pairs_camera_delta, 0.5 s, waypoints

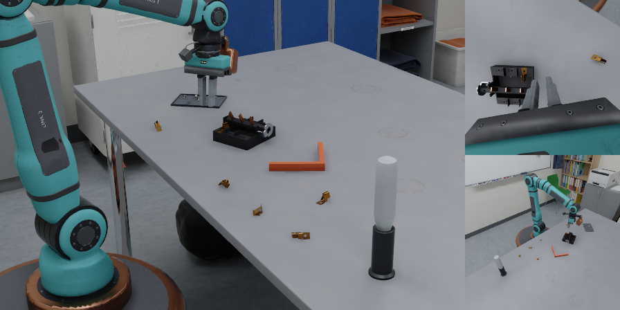R -66 -140 2006, -2 95 31, -90 -14 40, 15. Base. Camera 764, -3 -92 -40

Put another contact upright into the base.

position x=-106 y=+3 z=+69 rotation rx=-16.4 ry=-31.9 rz=-11.0 grip=+4 | base forward=+0 left=+0 turn_left=+0.0
